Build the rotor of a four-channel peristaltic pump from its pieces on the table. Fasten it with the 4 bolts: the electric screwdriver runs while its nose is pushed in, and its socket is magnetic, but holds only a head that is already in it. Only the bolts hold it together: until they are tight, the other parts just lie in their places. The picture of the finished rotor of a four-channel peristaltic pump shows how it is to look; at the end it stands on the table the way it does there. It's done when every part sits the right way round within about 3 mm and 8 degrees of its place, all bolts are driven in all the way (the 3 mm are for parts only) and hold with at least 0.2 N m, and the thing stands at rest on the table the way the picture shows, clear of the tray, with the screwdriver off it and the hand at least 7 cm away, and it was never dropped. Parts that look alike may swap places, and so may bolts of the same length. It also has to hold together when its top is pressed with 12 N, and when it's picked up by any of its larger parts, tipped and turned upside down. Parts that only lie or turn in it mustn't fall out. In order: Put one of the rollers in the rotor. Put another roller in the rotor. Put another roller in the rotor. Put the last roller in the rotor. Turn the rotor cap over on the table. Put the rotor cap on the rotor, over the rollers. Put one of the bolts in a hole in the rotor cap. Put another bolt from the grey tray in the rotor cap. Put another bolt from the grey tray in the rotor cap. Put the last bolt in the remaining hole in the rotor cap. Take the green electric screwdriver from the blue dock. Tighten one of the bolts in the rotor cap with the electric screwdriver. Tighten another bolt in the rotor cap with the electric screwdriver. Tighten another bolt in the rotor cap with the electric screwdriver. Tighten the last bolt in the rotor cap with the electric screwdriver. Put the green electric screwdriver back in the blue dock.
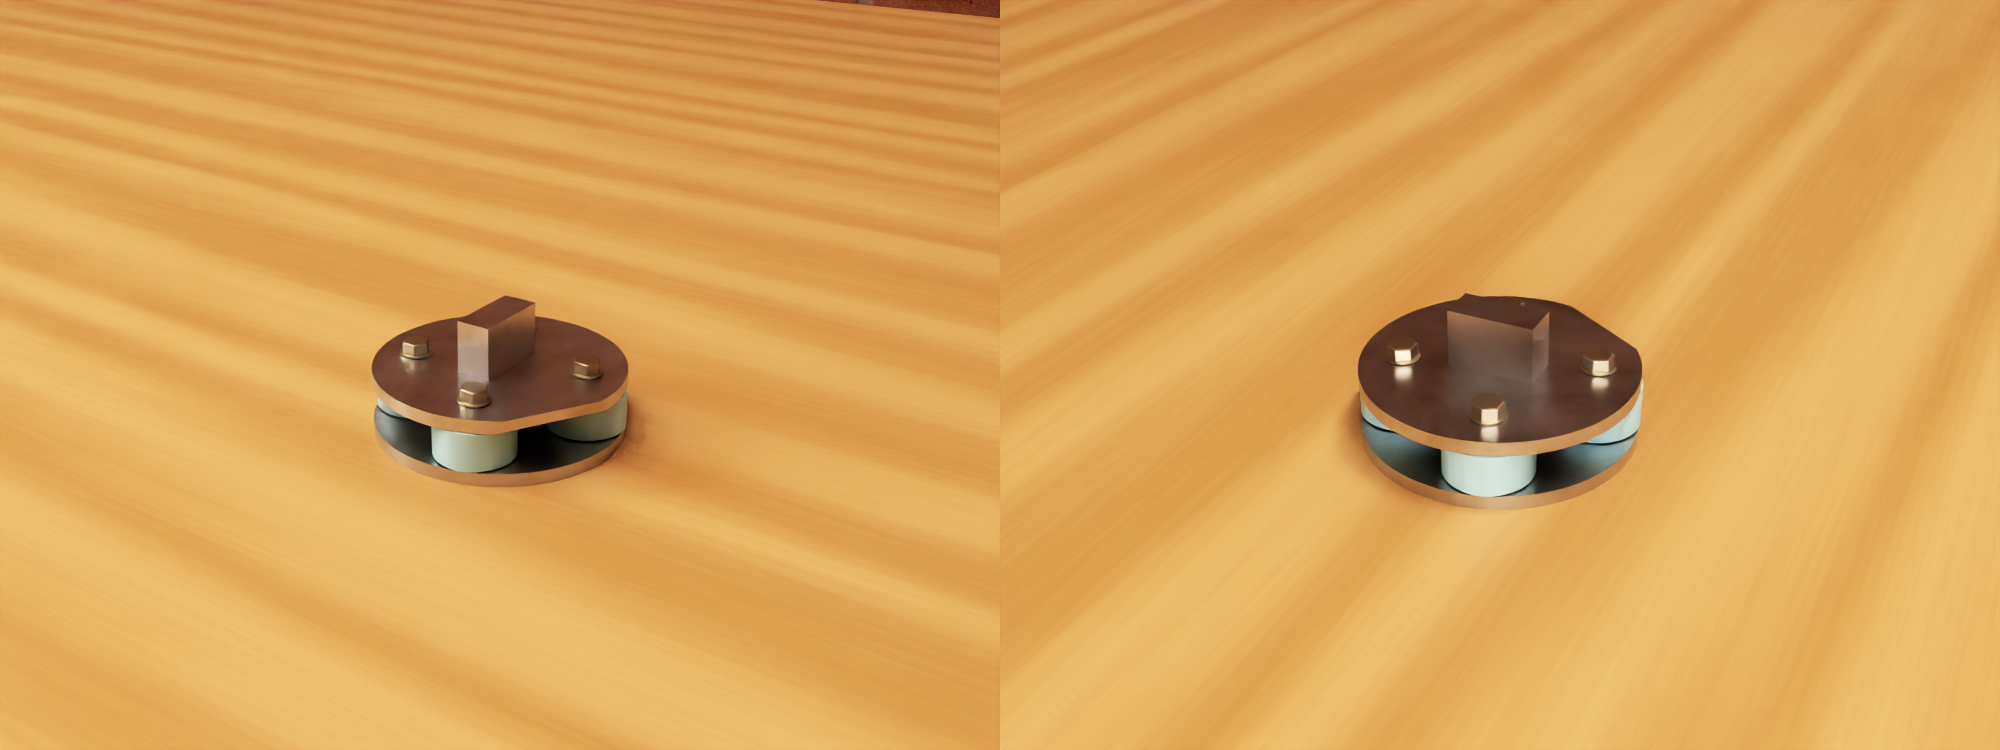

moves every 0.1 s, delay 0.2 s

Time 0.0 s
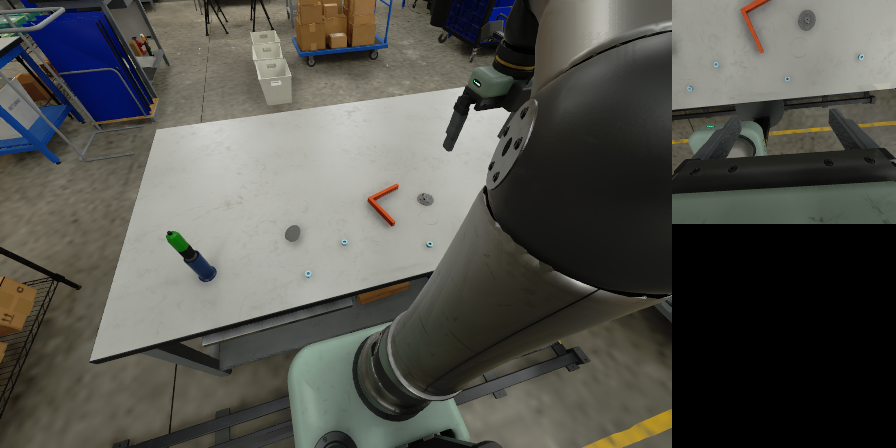C553 R568572357499600500597501525110e533516273

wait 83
R500499500
Re500506500
Re500511501
Re501514501
Re501515501
Re501517502
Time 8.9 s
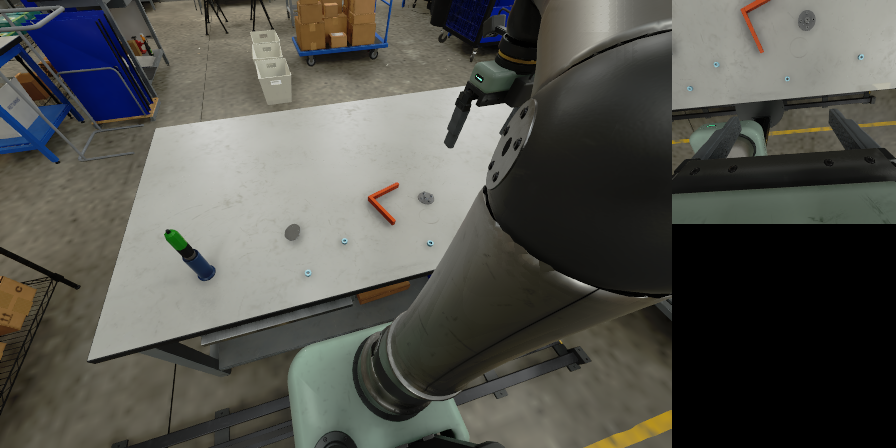C553 R568570357499600500597501525110e533516273

Re501519503
Re501520503
Re502521504
Re502521504
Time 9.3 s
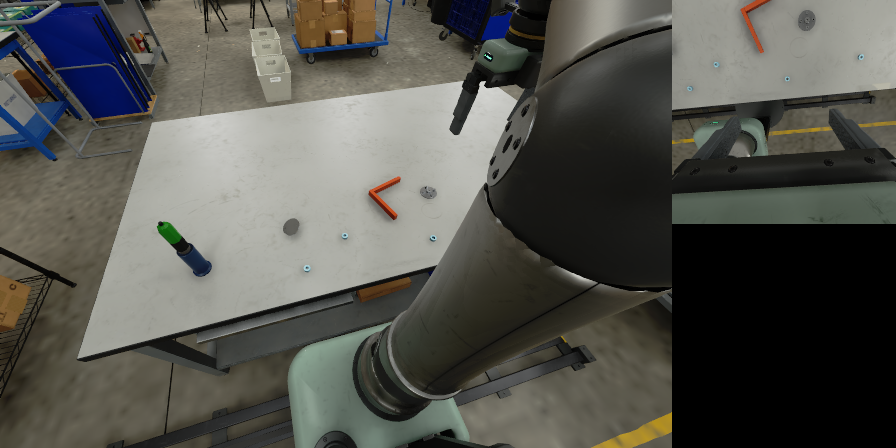C553 R568562357499600500597501525110e534516274

Re502520504
Re502518504
Re502515504
R500501500e501513504
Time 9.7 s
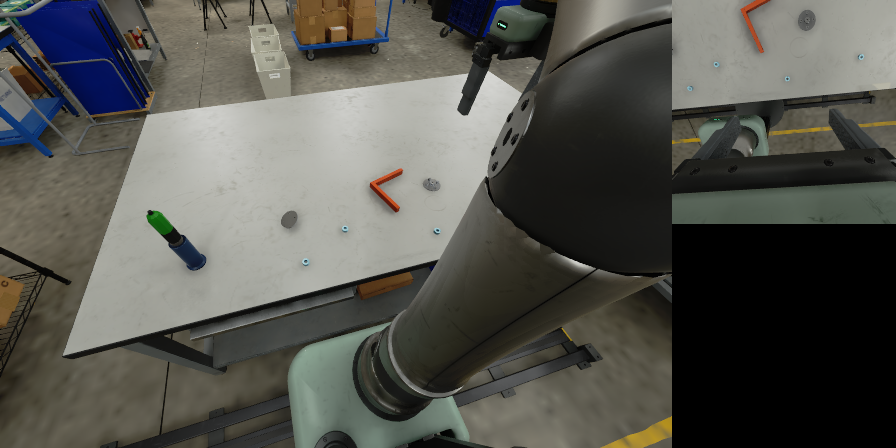C553 R568553357499600500597501525110e535516275

hold
Re501506502
hold
hold
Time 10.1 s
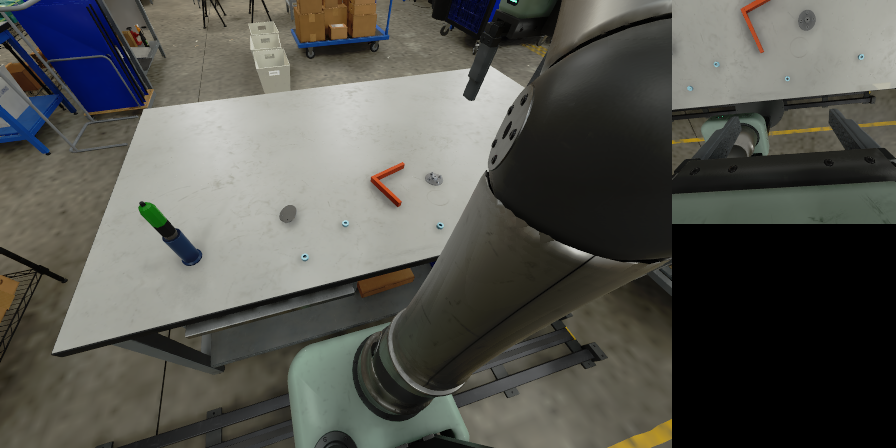C553 R568548356499600500597501525110e535516277

hold
hold
hold
hold
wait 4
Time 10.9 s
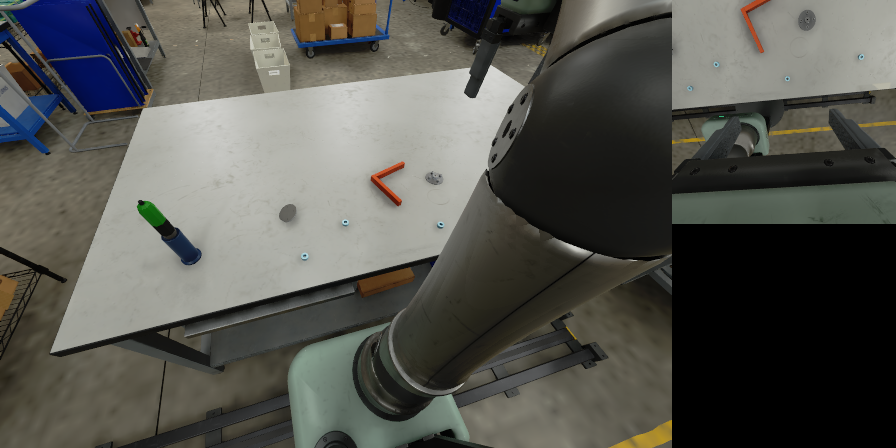C553 R568547356499600500597501525110e535516277

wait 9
R498499499500499500500
R494498498500498500460
R488501496500497500460
R483507494500496500460
R476516492500494500460
R470523491500493500468
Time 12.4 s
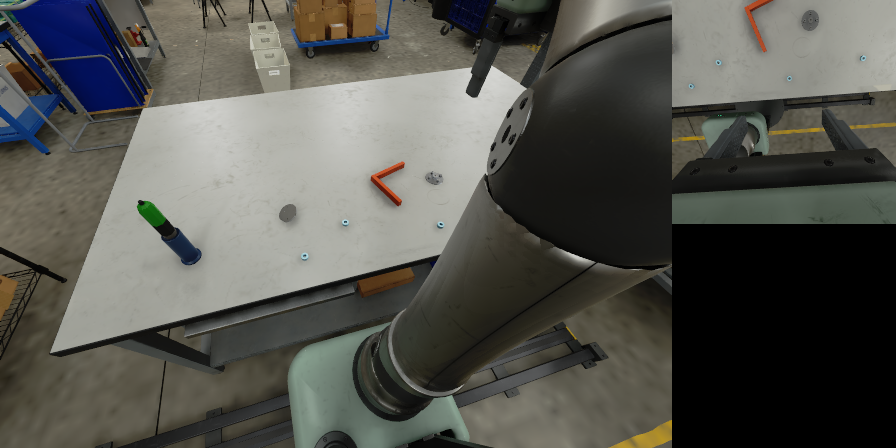C553 R565547355499600500596501528077e534516275

R466529490500492500500
R464532489500491500500
R463532489500491500500
R463531490500491500500
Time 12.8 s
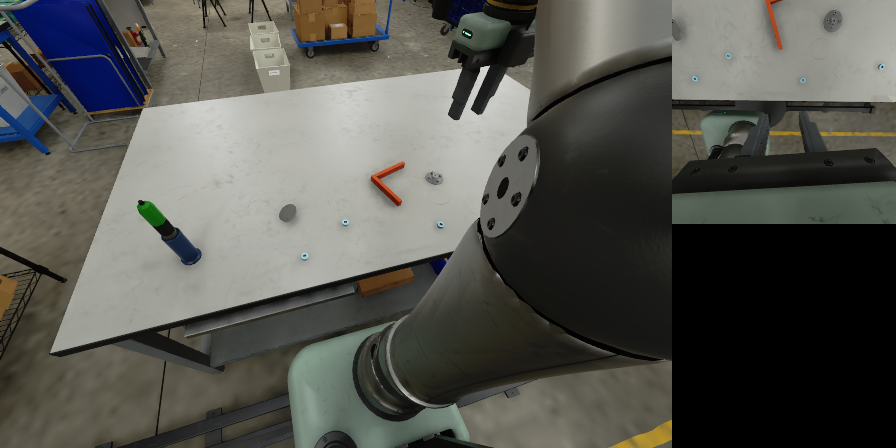C553 R553557352499600500593501537037e530516266

R464532489500491500500
R464534488500491501500
R464533488500492501500
R464533489500492500500e495503488
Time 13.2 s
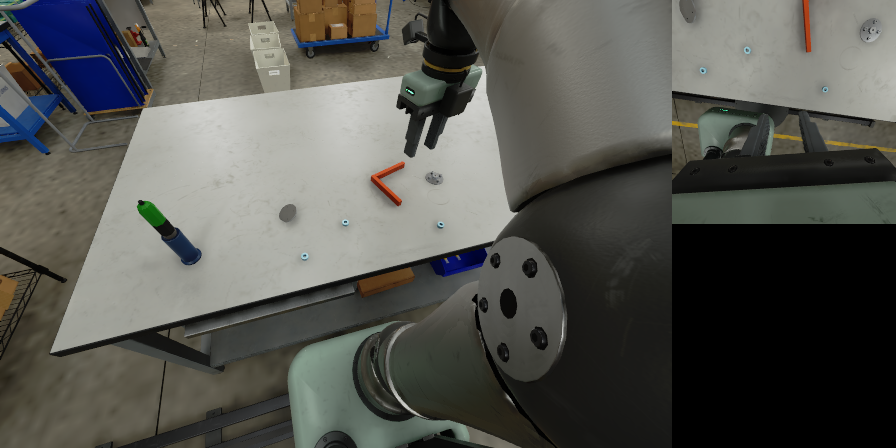C553 R536571346500600500587500550037e527517256

R464533489500491500500
R463533489500491501500
R464533489500491501500
R464533490500491500500
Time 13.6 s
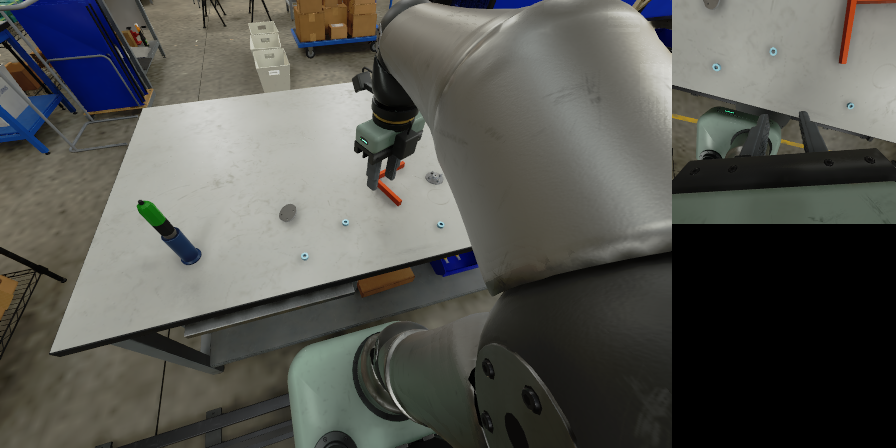C553 R520586341499600500579501561037e526518251

R466532490500491500500
R467532490500491500500
R466532489500491501500
R466532490500491501500
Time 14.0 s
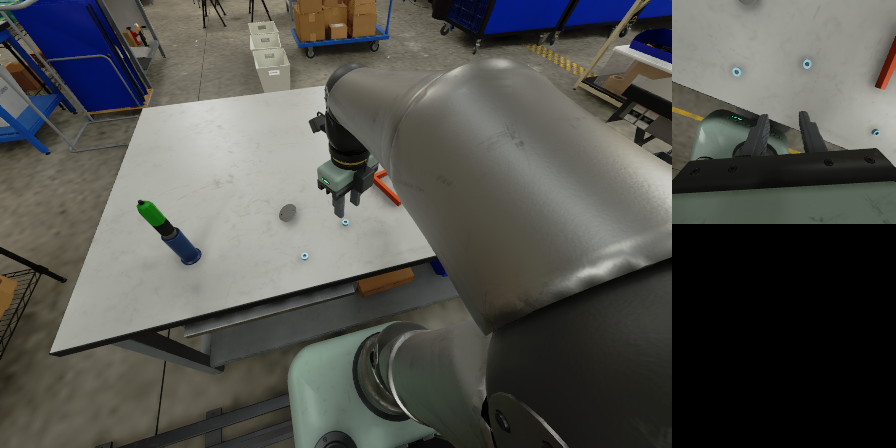C553 R505601336500600499570501571037e526517251

R467532491500492500500
R469531491500492500500
R475528492501492501500
R481525493501493501500
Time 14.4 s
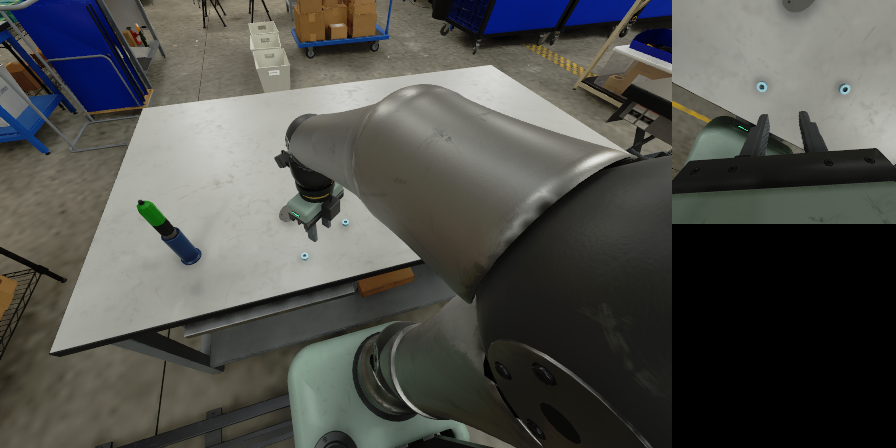C553 R490615332500600499560501580037e527516258

R487520496500494501500
R493515498500495500500
R497508499500498500500
hold
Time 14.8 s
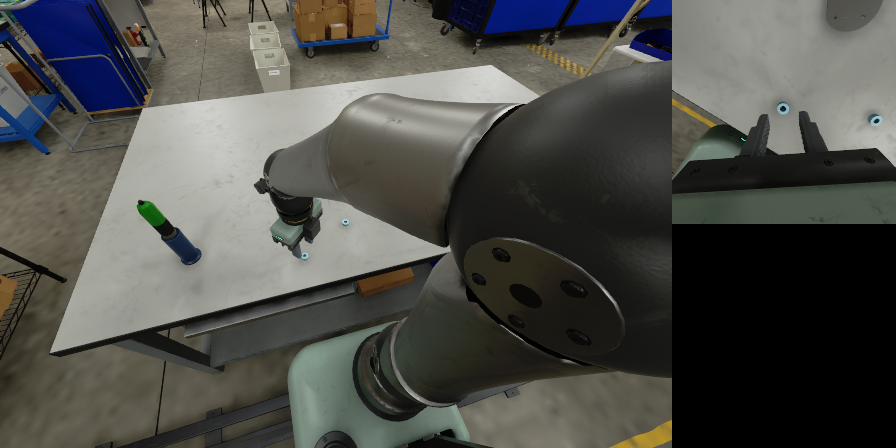C553 R481626328499600500551501586037e526516267

hold
hold
hold
hold
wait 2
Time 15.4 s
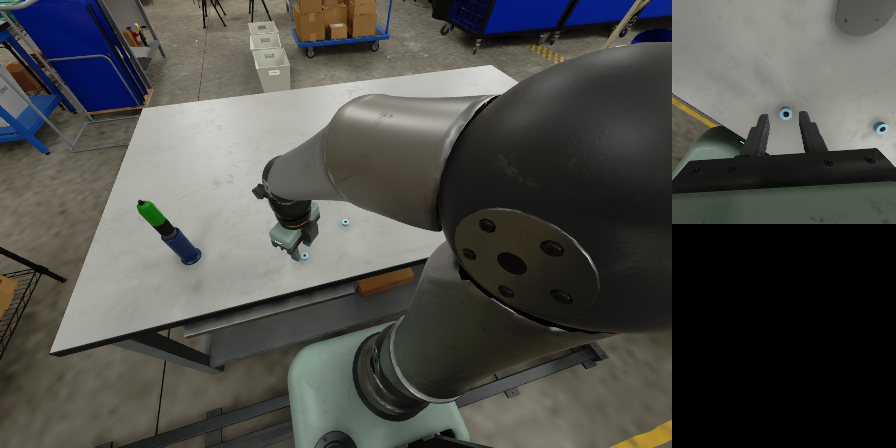C553 R480628328499600500549501587037e526516269

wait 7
R500500500500500500492
R500504501
R501509501
R501511501
R501512501
R501511501
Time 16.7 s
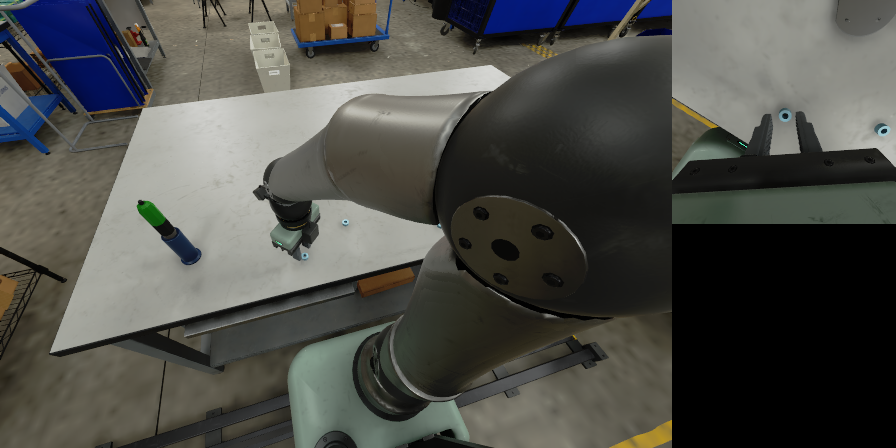C553 R480630328499600499550501587029e526516271

R501509500
R501505500
R500502500
hold
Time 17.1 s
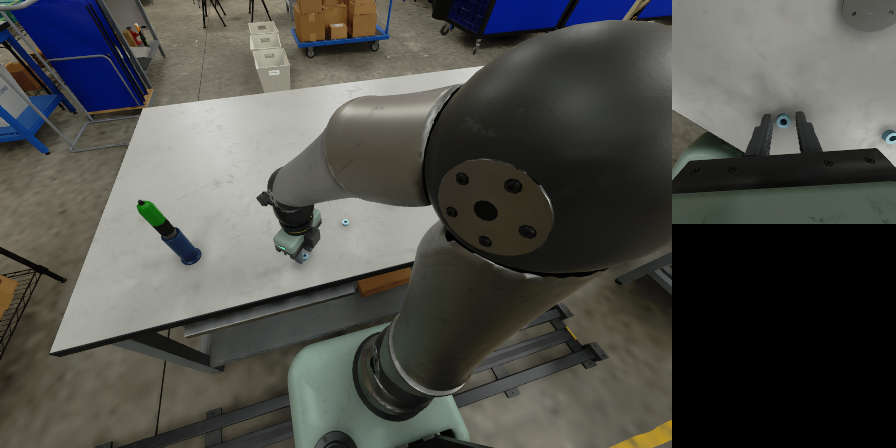C553 R481635329499600499550501587029e526516275

R500500500500500500472
hold
hold
hold
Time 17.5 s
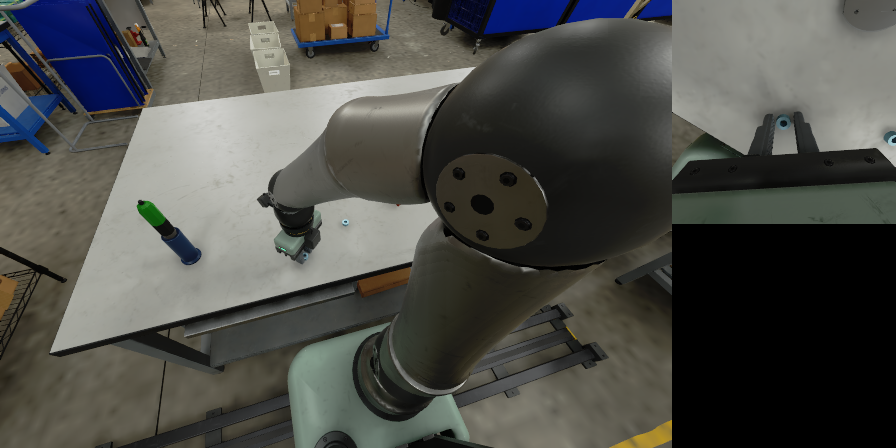C553 R481636329499600500550501587017e526516276

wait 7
R501495501500499500500
R504486503499498499500
R508478506499497499500
R512473509499496498500
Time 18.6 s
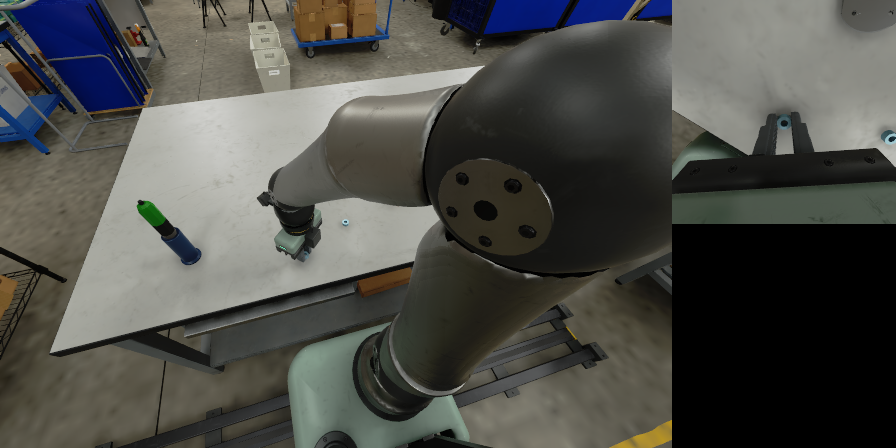C553 R481634329499600499549501587017e526516275

R517472513499495497500
R523473518498493496500
R529477522498492495500
R533482525498492495500
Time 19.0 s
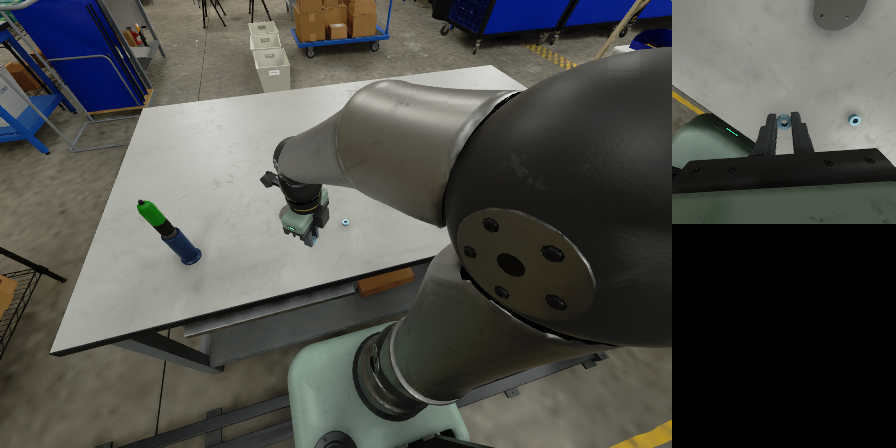C553 R487622334503600498542501591017e527516268

R536489527498492495500
R540495530499492495500
R542499531499492495500
R542501531499492495500
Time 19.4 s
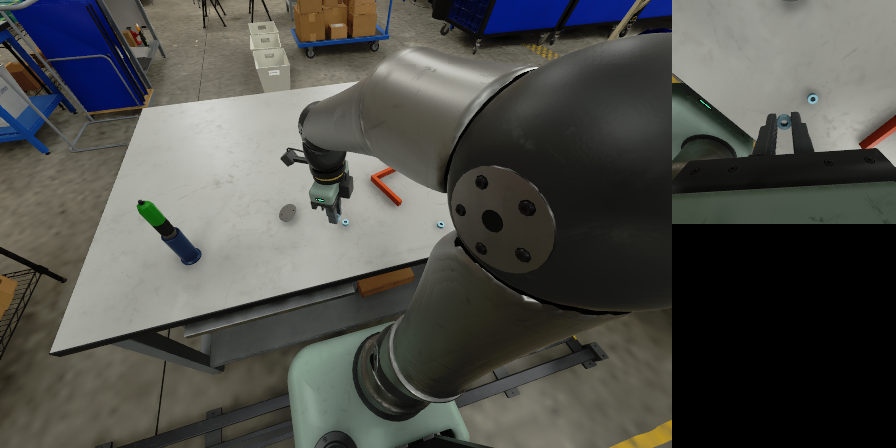C553 R503615345510599495531501595017e528516271

R542501532500492495500
R542501532500492495500
R542501531499491494500
R542502530500491494500
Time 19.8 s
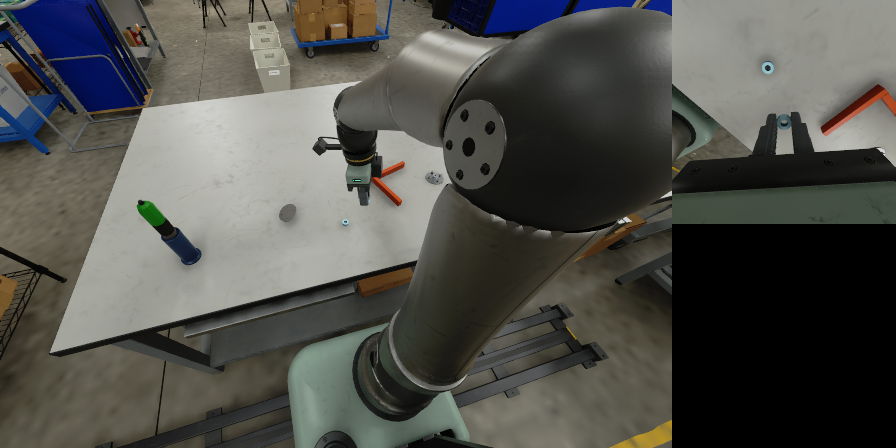C553 R522615359518598496519501598017e530516281

R541502529500492495500
R540500530500492495500e513506522
R539500531501492495500
R540500530501492495500
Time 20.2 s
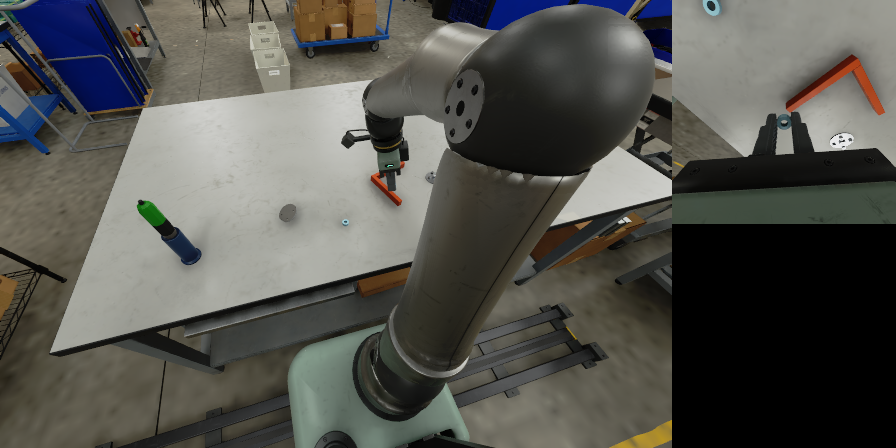C553 R540616372526596497506501600017e533518291

R538502529501491495500
R537507529501491494500
R535512528501492494500
R531517526501492495500
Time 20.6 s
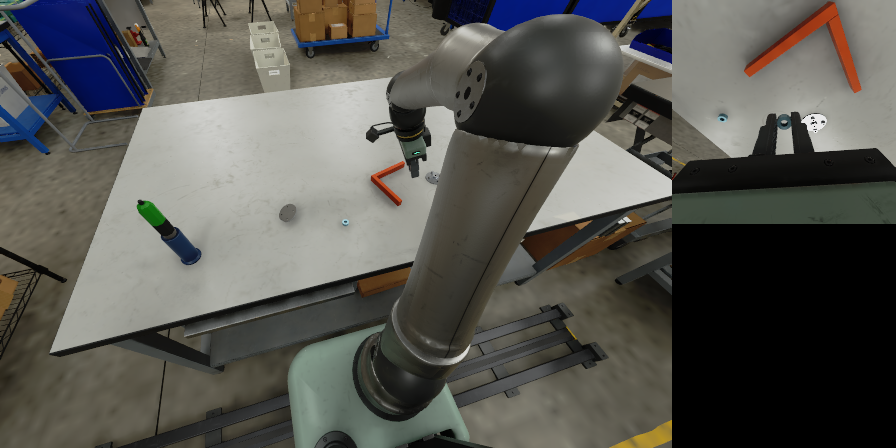C553 R558617385533594502493501600017e539522301

R525520521501492496500
R519522515501493496500
R513520510502494496500
R507516506502495497500
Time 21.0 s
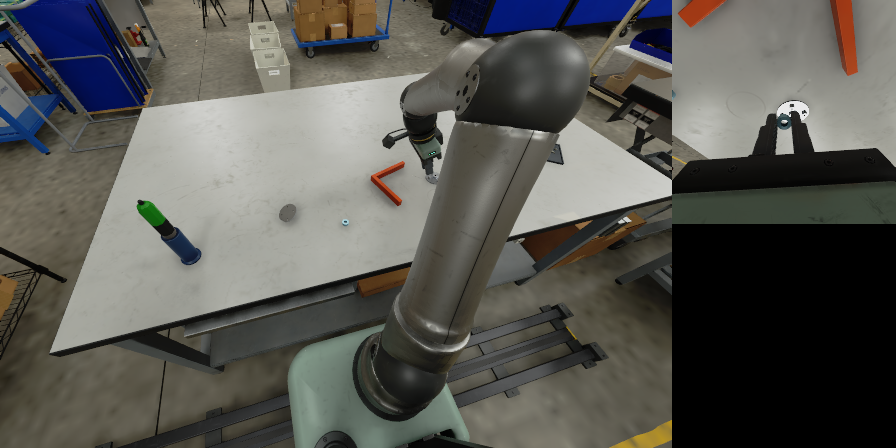C553 R571624395540592507481501598017e544526311

R503510503501497498500
R501505501
hold
hold
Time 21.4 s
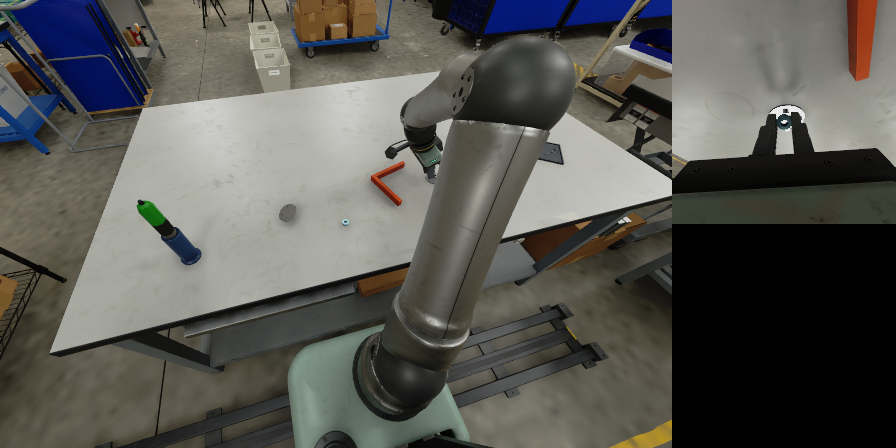C553 R574630398543590511475500597017e545529315

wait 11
R500501500500500501500
R501503501499500502500
R502504502499499503500
R501504502499499504500
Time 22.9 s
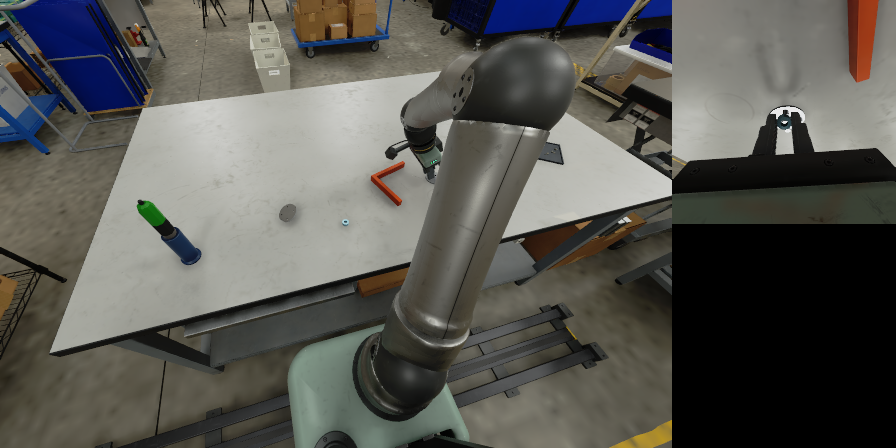C553 R574631398542590511475500597017e545529315

R501504501499500504500
R501505501
R501504501499500503500
R501502501499500506500
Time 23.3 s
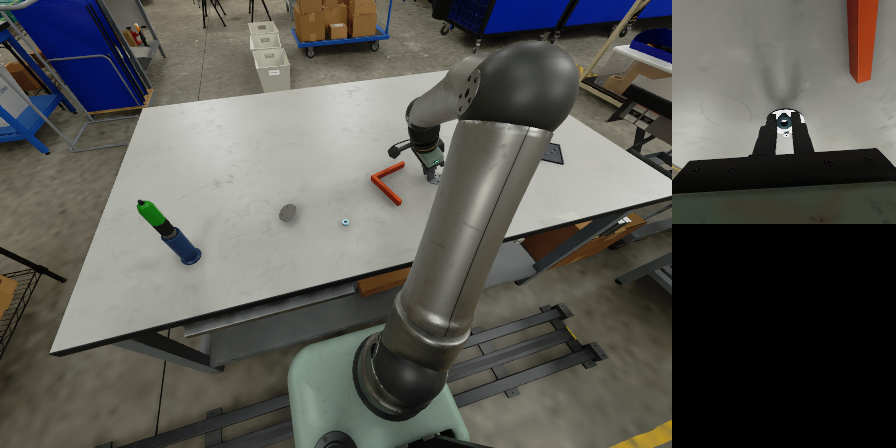C553 R575633398537592509475501597017e547530316

R502501501498500509500
R501501501497500513500
R501500500496500516500
R501500500495500518500
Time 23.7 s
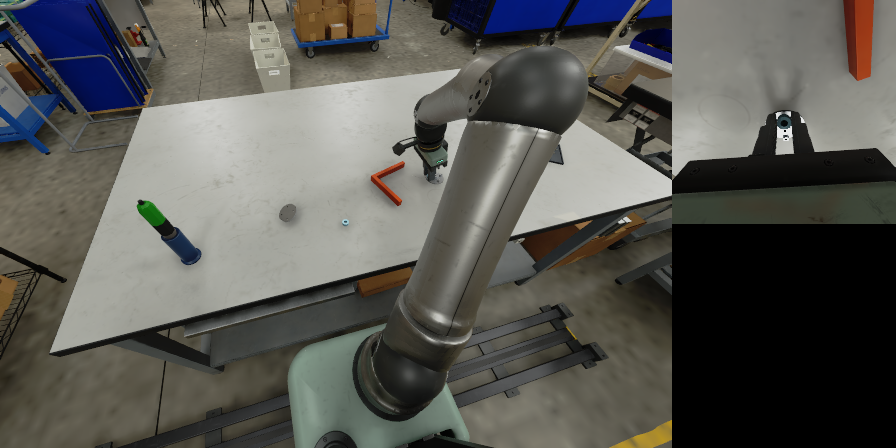C553 R575633399527596507475500597017e551531317

R501501500496500517500
R501503500496500515500
R501503500497500512500
R501504500
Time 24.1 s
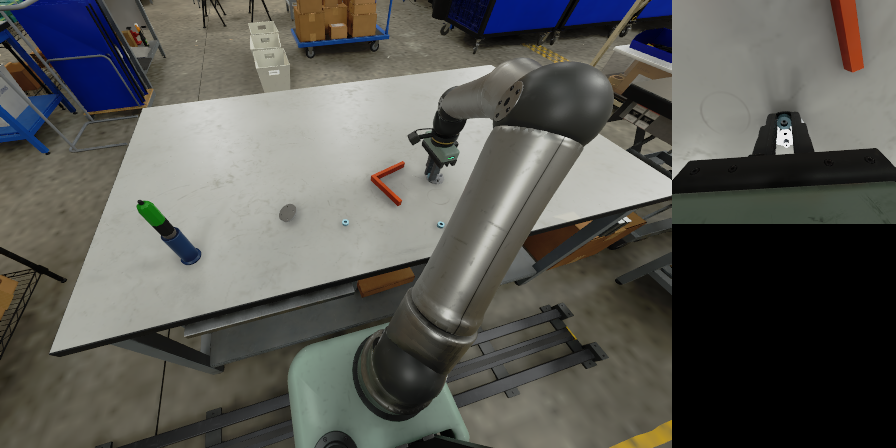C553 R575633399503600500475500597017e561535318

R500504500499500502500
hold
hold
R500500500
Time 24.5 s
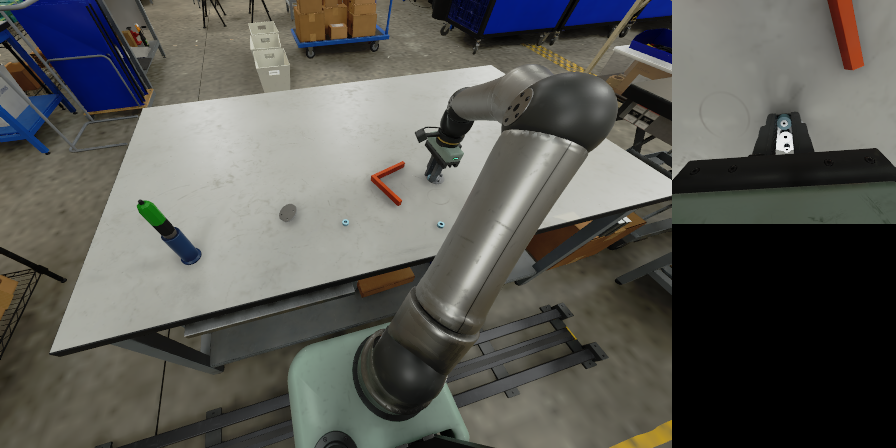C553 R575635399494600497475501597017e565538320

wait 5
R500500500500500500515
R500500500500500500506
hold
R500498500
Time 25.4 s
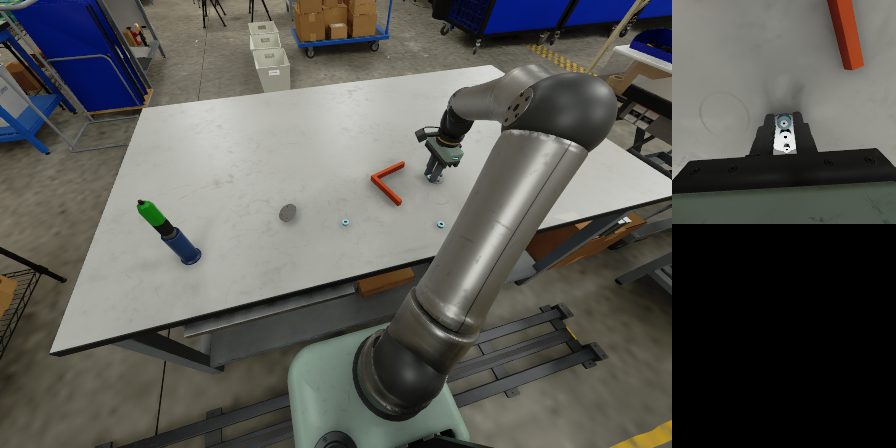C553 R575635399494600497475501597029e565538320

R500494500
R501492500500500503500
R502494501499500508500
R503496501497500511500
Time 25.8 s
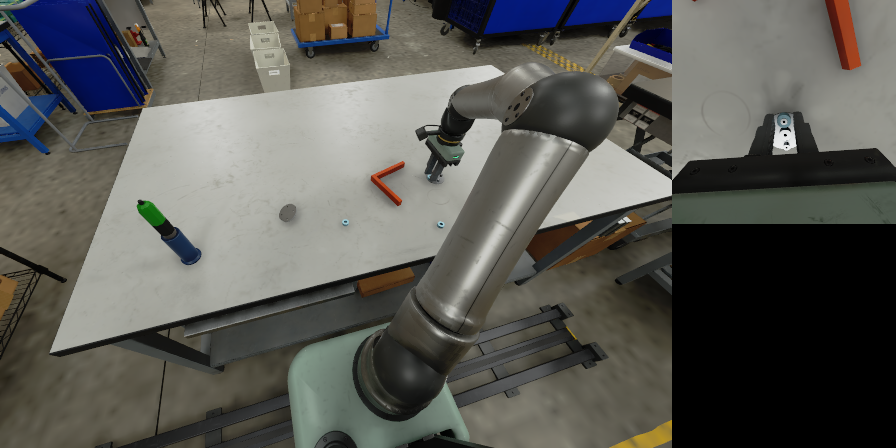C553 R575633399493600498474501597023e565537319

R503497501497500512500
R503498501498500509500
R502499500
hold
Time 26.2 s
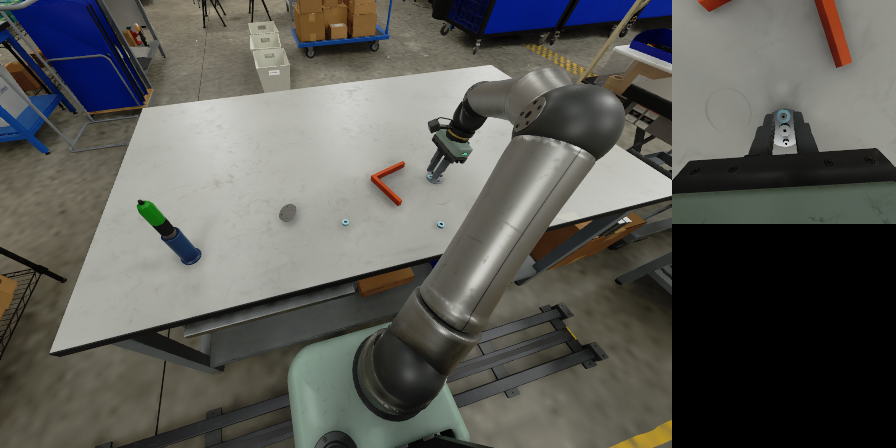C553 R576631399478597494475500597023e571541320

hold
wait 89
R499498500
R497491498500501500500
R493485495500503499513
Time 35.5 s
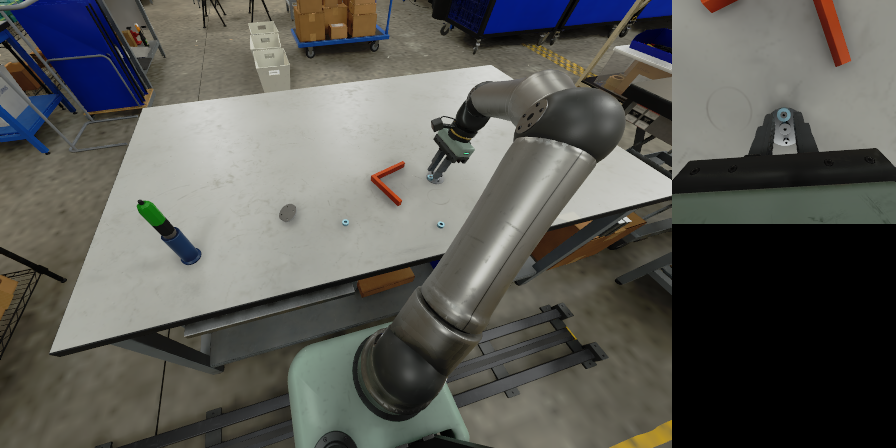C553 R576631399477597494474500597023e572542321

R488481491500504498500
R481481488500506498500
R473482484501509498500
R468485480501510497500
